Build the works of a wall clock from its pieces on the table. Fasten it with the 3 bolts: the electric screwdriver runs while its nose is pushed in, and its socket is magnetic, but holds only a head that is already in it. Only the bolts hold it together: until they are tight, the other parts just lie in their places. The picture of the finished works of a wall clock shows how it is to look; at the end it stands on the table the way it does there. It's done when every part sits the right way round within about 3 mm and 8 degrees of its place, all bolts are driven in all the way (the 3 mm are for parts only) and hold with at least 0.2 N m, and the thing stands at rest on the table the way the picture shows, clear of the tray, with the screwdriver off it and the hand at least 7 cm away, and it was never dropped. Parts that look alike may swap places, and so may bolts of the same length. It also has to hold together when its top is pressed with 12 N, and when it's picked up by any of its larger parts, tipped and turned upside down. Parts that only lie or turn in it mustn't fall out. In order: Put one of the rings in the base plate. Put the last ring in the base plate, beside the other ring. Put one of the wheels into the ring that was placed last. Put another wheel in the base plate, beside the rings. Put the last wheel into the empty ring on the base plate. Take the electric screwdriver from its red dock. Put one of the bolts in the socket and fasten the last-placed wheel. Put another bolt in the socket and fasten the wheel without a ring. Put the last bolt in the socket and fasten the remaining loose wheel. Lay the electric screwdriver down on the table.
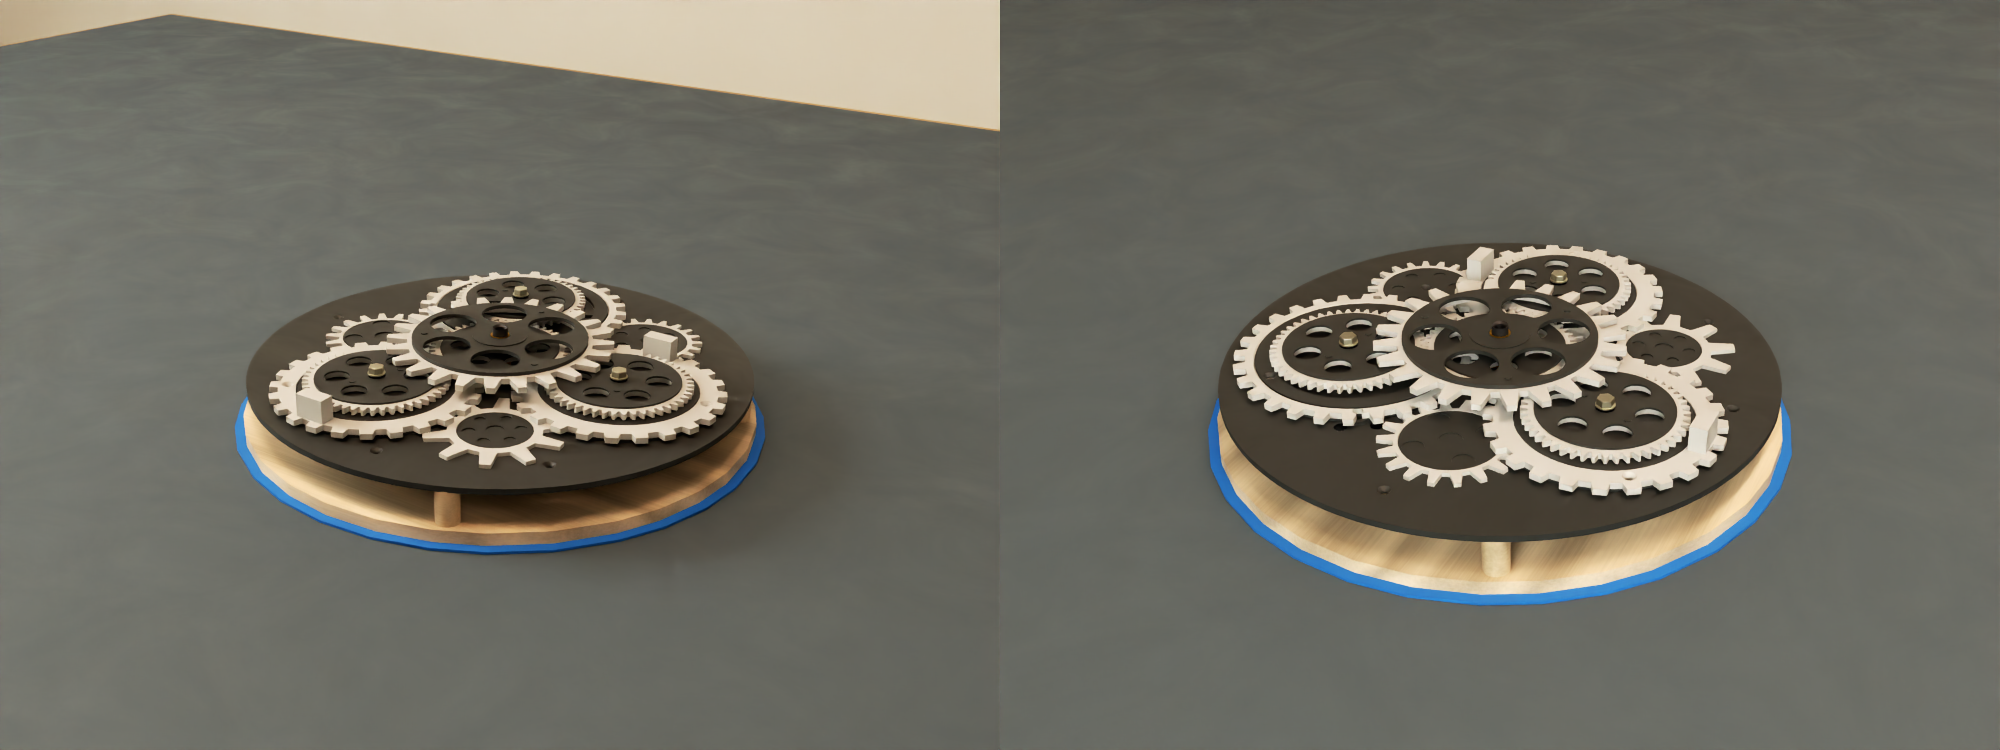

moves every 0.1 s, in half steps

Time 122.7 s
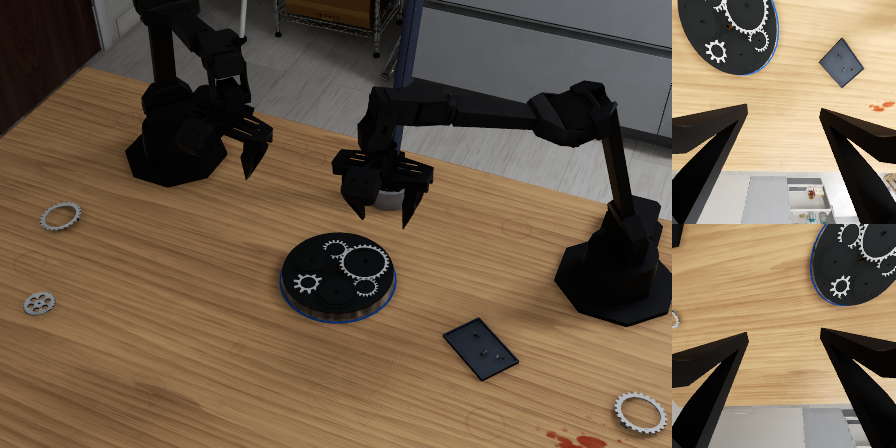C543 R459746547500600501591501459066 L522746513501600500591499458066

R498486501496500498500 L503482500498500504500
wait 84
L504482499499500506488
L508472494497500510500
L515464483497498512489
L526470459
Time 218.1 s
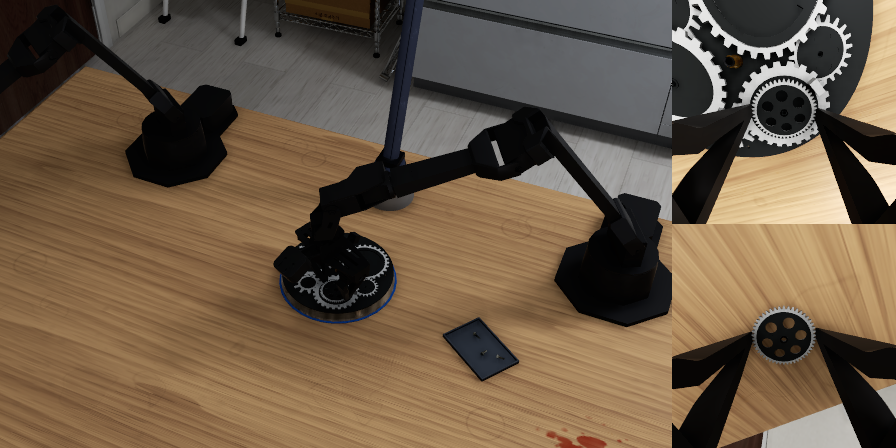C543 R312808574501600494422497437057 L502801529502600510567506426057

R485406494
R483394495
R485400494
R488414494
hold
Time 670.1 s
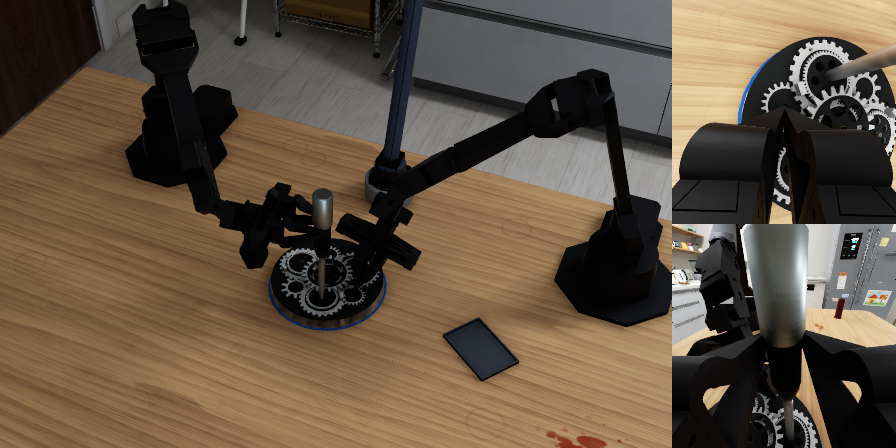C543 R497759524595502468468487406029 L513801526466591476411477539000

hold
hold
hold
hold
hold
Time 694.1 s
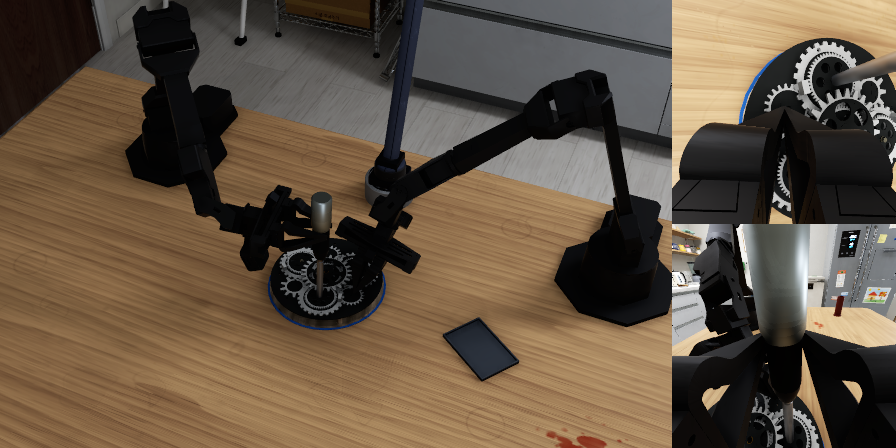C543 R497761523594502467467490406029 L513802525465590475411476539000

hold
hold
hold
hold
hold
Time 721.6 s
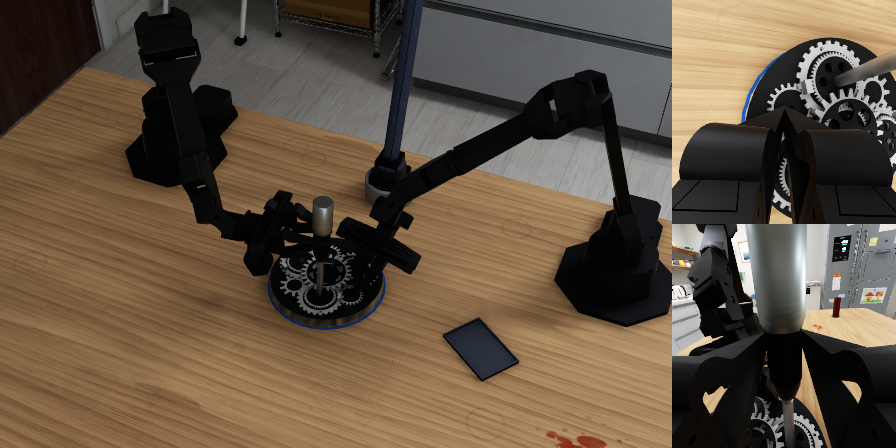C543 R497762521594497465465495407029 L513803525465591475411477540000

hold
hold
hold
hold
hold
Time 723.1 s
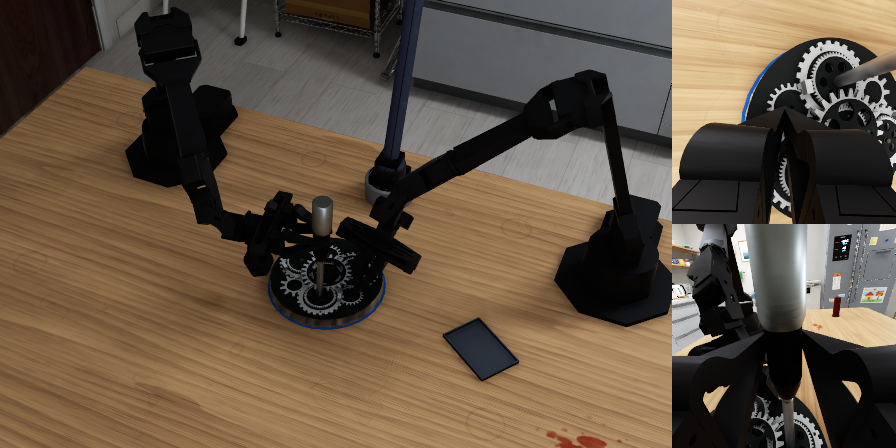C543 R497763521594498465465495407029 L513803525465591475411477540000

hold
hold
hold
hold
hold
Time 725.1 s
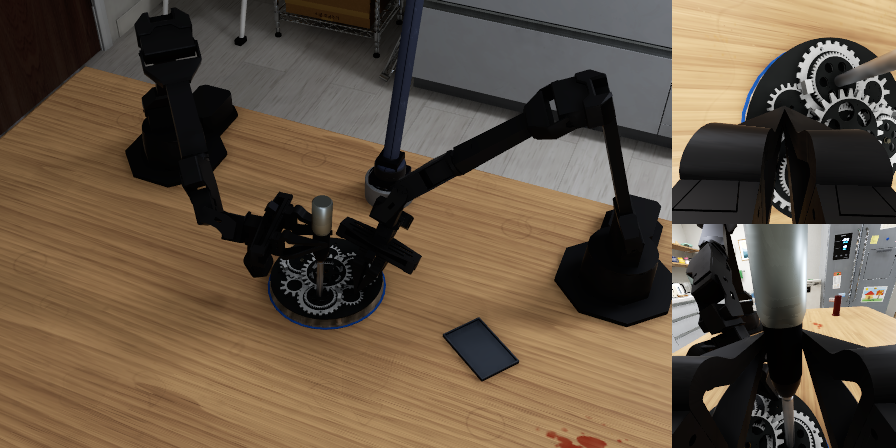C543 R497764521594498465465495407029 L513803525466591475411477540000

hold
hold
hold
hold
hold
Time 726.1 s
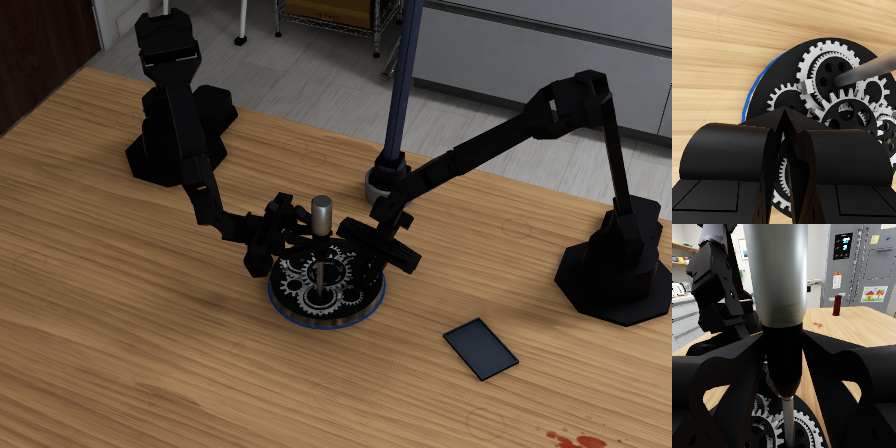C543 R497764521594499465465495407029 L513803525466591475411477540000

hold
hold
R509532511
R506512511498496504500
R505494509494496502500
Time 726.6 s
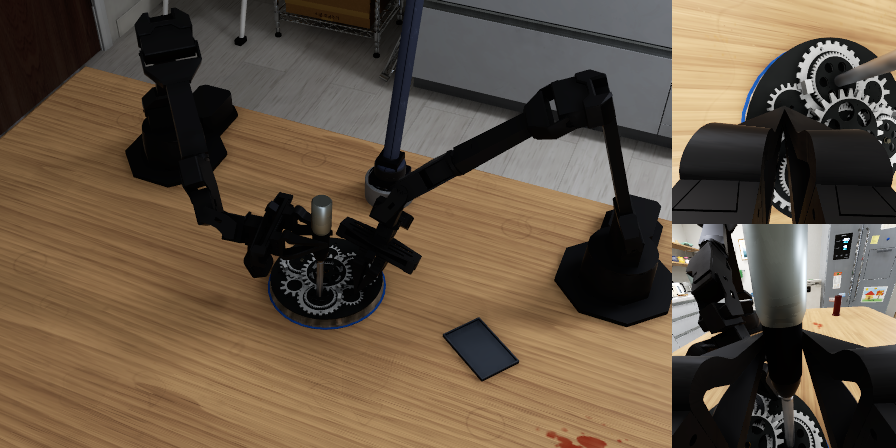C543 R497764521594499465465495407029 L513803525466591475411477540000

R500480510493498498500
R497468510491498495500
R493460511489500493500
R490456510488500492500
R487450510488500489500
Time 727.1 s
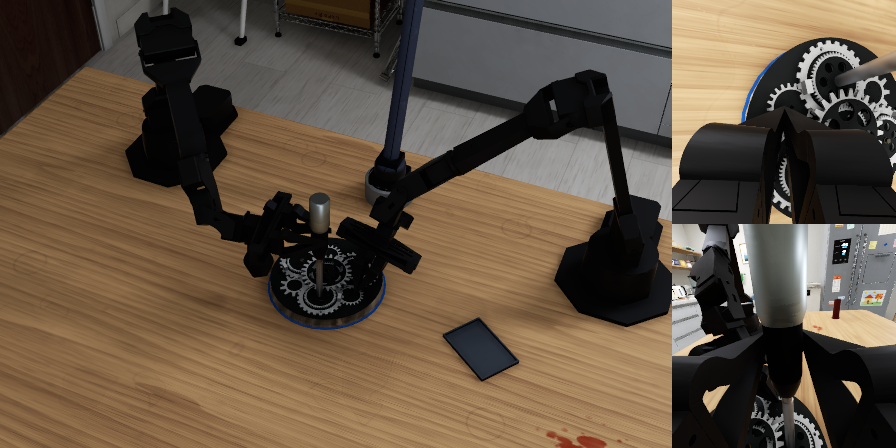C543 R496763522593496465465494407029 L513803525466591475411477540000

R485446510488500489500
R486444508488500489500
R488448507
R491466505494500492500
R491486502498500494500
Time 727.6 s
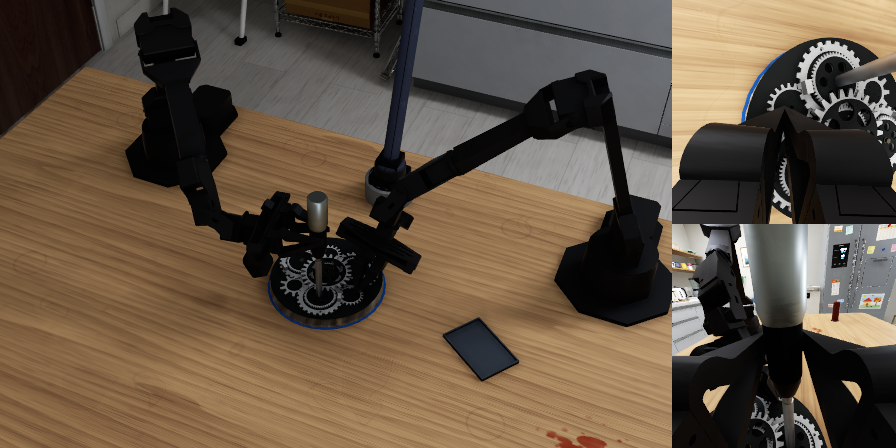C543 R495762522593494464464494407029 L513803525465591475411477540000

R491498502500500497500
R493510503502500499500
R493520503503500500500
R493526503504500502500
R494532505505500503500
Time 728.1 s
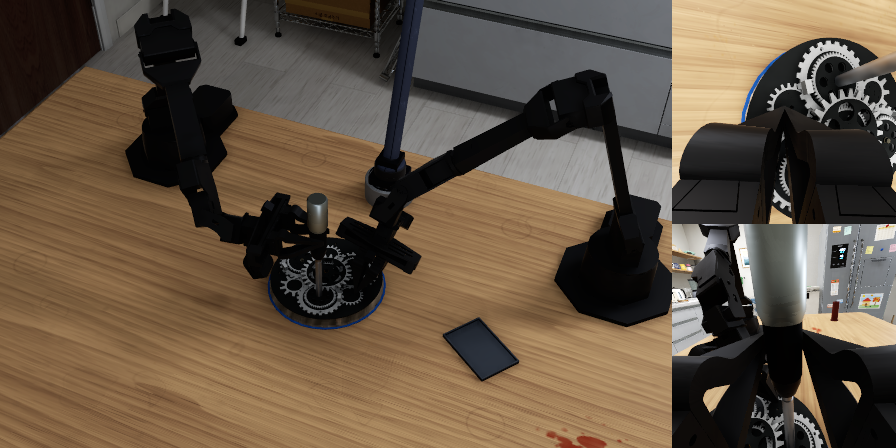C543 R495764522593494464463494407029 L513803525465590475411477540000

R494538505508500504500
R492544506
R492550506509498505500
R493552508
R493554508509498508500
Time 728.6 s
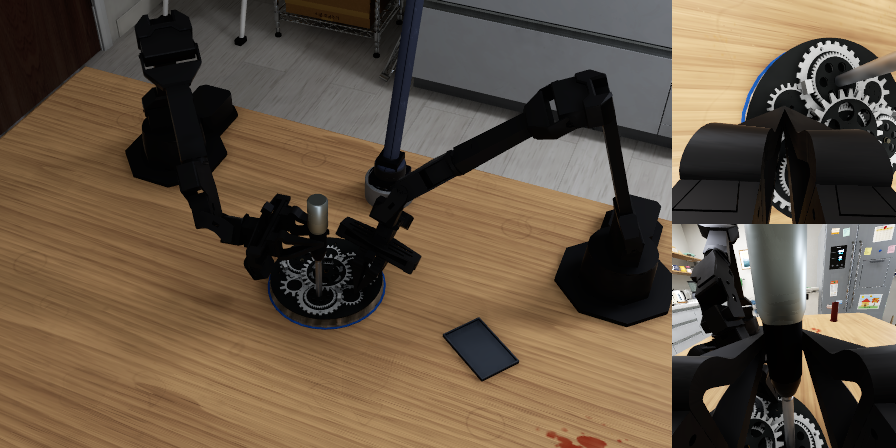C543 R495764522593493463463494407029 L513803525465590475411477540000

hold
hold
hold
hold
hold
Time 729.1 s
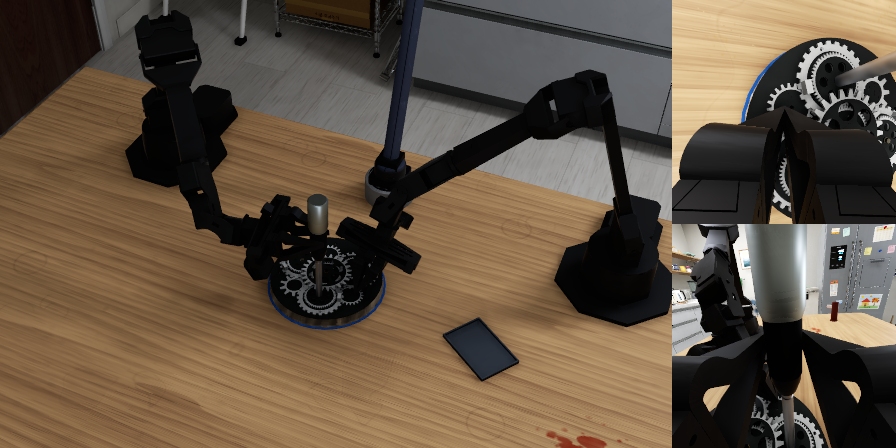C543 R495764522593493463463494407029 L513803525465590475411477540000

hold
hold
hold
hold
hold
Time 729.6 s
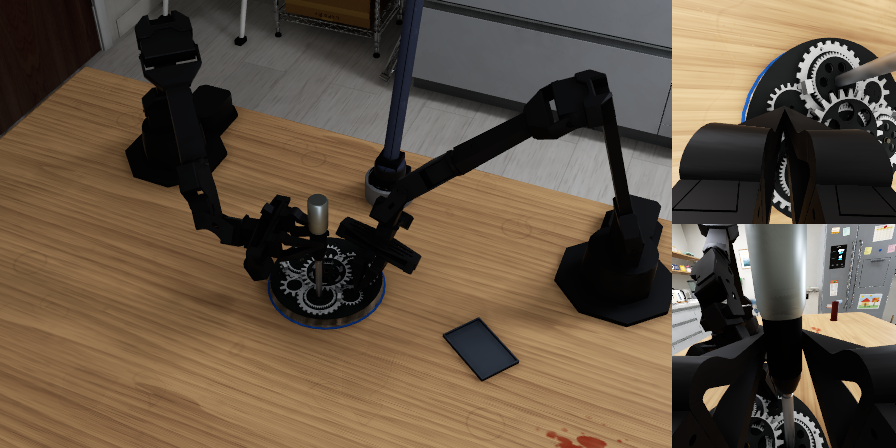C543 R495765522593493463463494407029 L513803525465590475411477540000

hold
hold
hold
hold
hold
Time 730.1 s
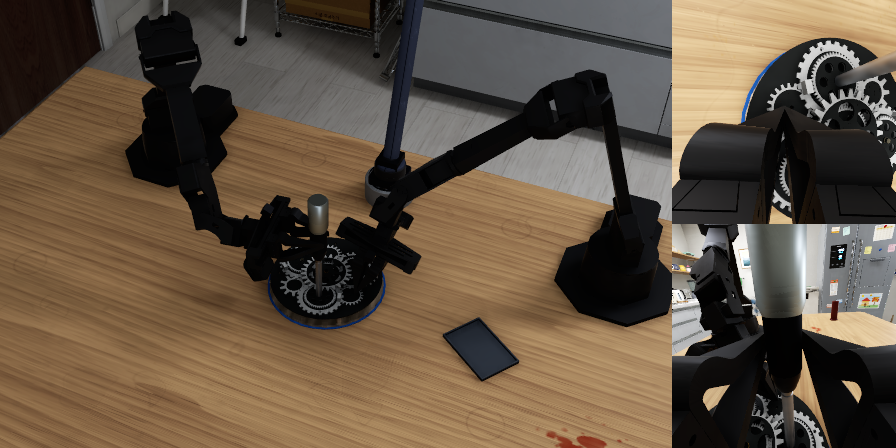C543 R495765522593493463463495407029 L513803525465590475411477540000

hold
hold
hold
hold
hold
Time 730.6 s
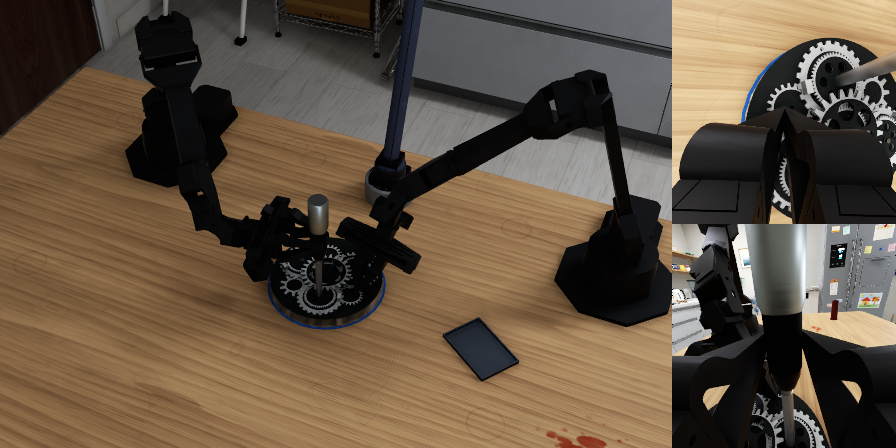C543 R495765522593494463463495407029 L513803525465590475411477540000

hold
hold
hold
hold
hold
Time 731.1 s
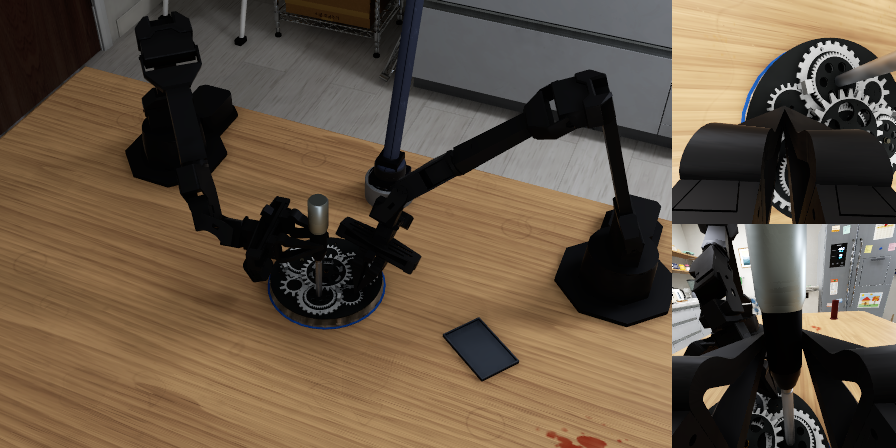C543 R495766522593494463463495407029 L513803525465590475411477540000

hold
hold
hold
hold
hold
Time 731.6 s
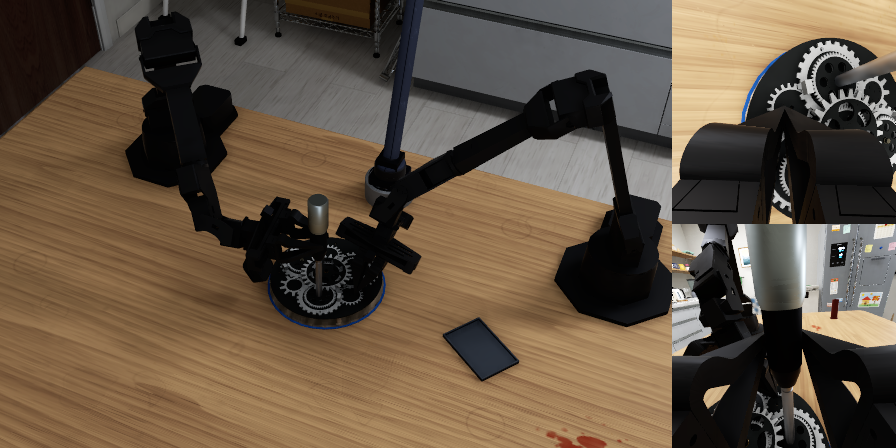C543 R495766522593494463463495407029 L513803525465590475411477540000

hold
hold
hold
hold
hold
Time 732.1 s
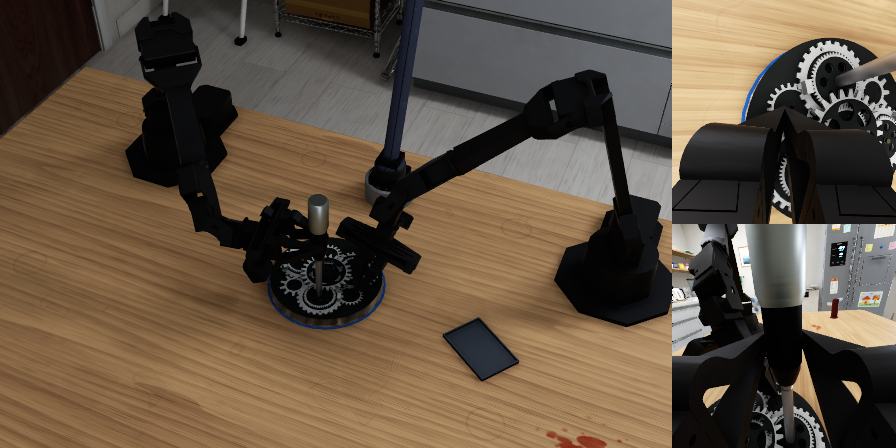C543 R495766522593494463463495407029 L513803525465590475411477540000

hold
hold
R496530508
R495510509504498502500
R493486511500498500500
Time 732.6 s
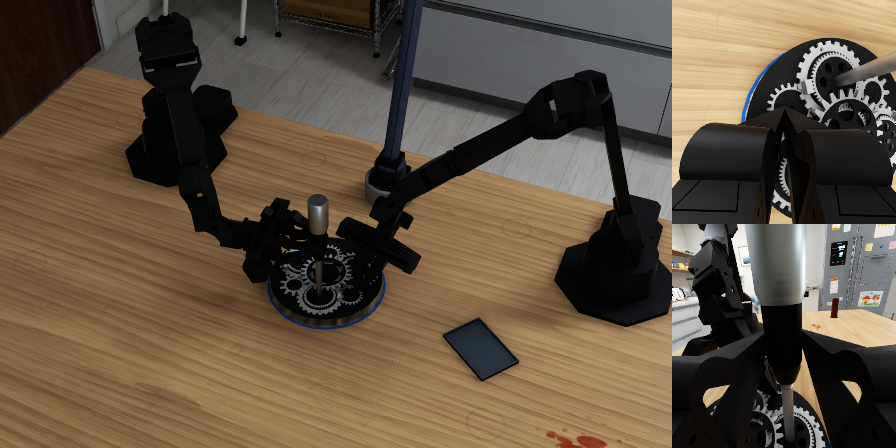C543 R495767522593494463463495407029 L513803525465590475411477540000

R493472511496498498500
R494462512493500495500
R496458511492500493500
R496452511489500493500
R497448510489498493500
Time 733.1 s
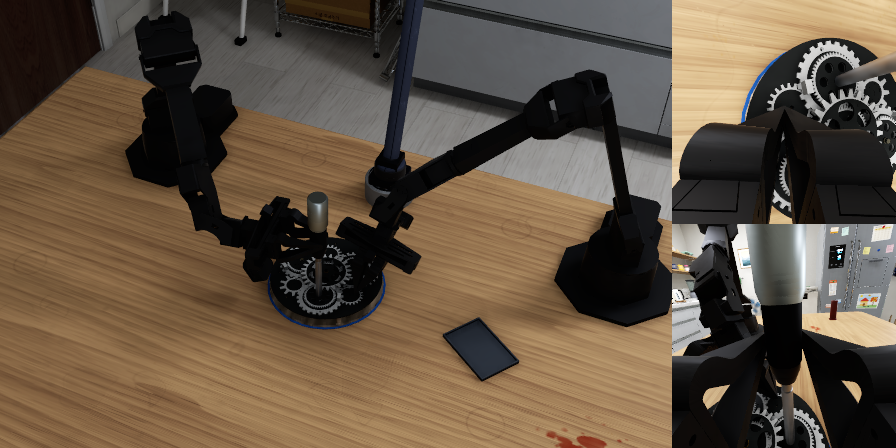C543 R495766522592493462462494408029 L513803525465590475411477540000

R497448510489498493500
R496460508492498493500
R498476507495498494500
R497492505498498497500
R497506502502498499500
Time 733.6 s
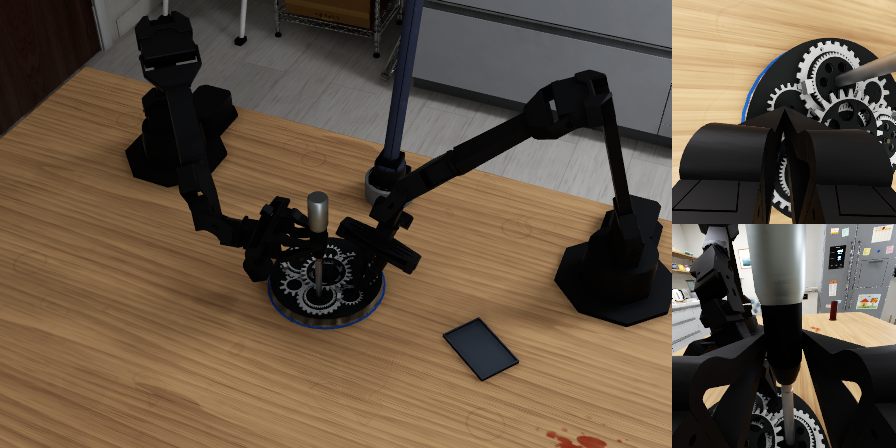C543 R495766522592493463462494408029 L513803525465590475411477540000

R497518502503498500500
R498526504504498502500
R498530504505498503500
R497534505
R498542507507498505500
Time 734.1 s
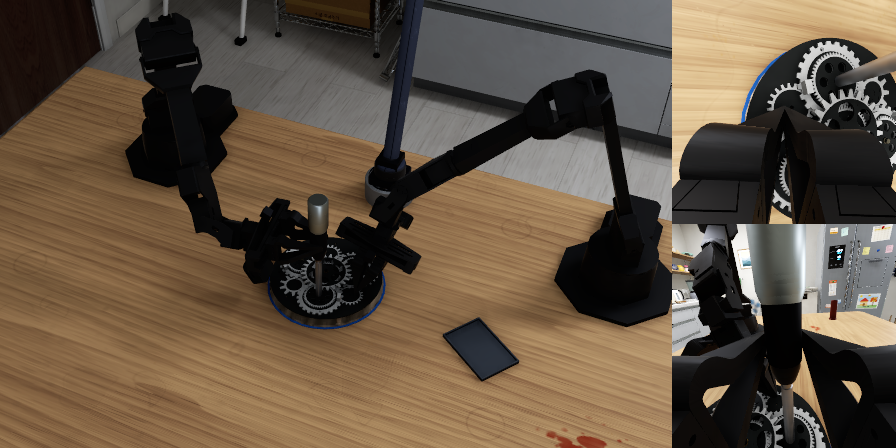C543 R495767522592493462462494408029 L513803525465590475411477540000

R496550508508498507500
R497552510509498508500
R496554508
hold
hold
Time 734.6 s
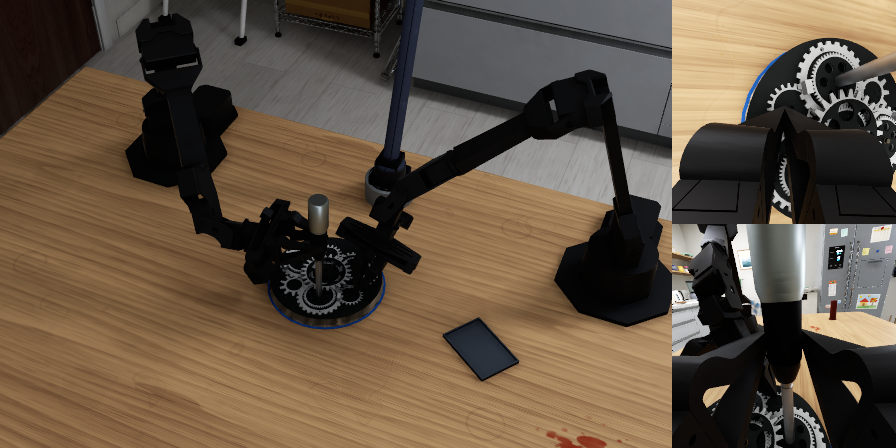C543 R495767522592492462462494408029 L513803525465590475411477540000

hold
hold
hold
hold
hold
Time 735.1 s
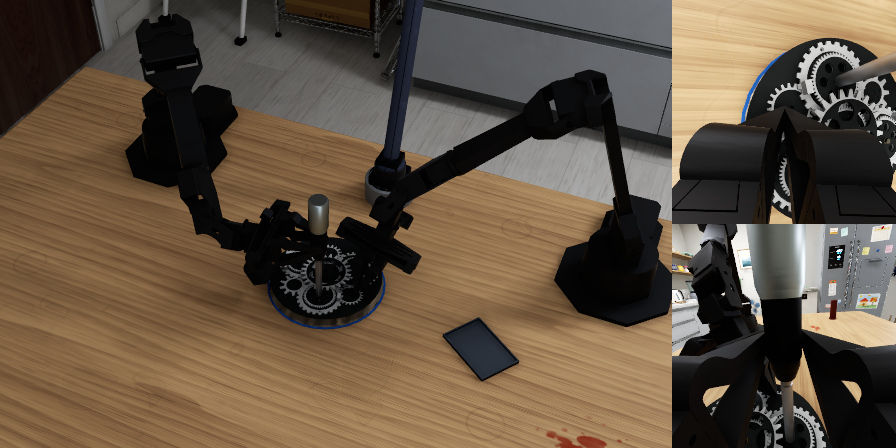C543 R495768522592493462462494408029 L513803525465590475411477540000

hold
hold
hold
hold
hold
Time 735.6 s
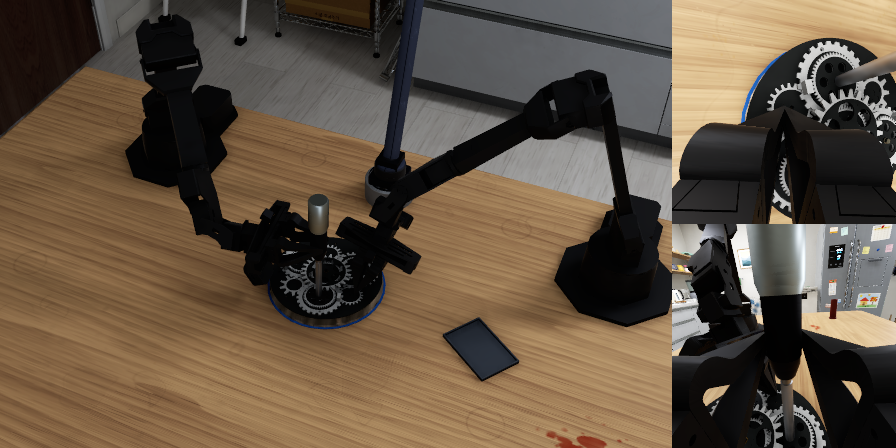C543 R495768522592493462462494408029 L513803525465590475411477540000

hold
hold
hold
hold
hold
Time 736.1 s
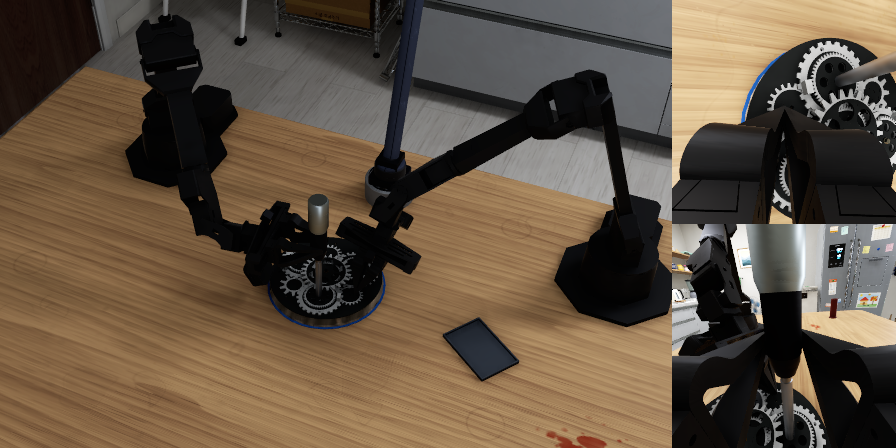C543 R495769522592493462462494408029 L513803526465590475411477540000

hold
hold
hold
hold
hold
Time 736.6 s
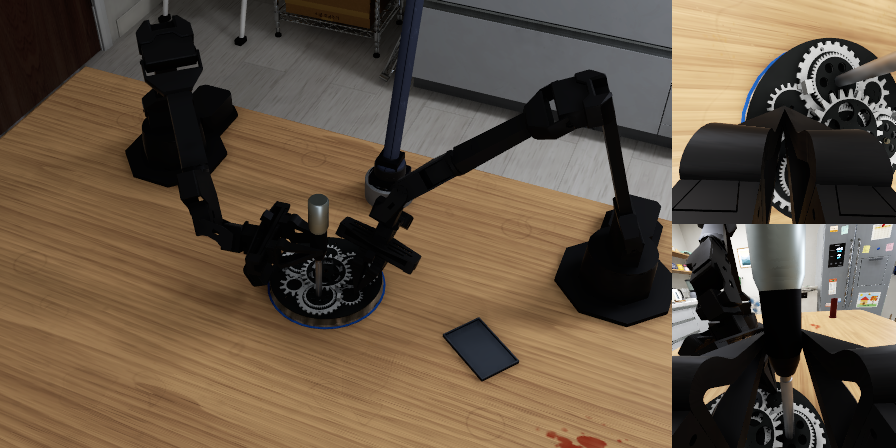C543 R495769522592493462462494408029 L513803526465590475411477540000

hold
hold
hold
hold
hold
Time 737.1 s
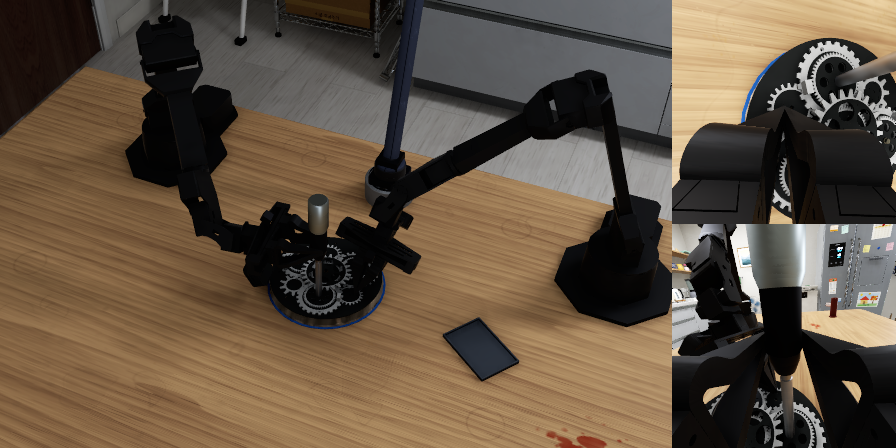C543 R495769522592494462462495408029 L513803526465590475411477540000

hold
R498536507
hold
hold
hold
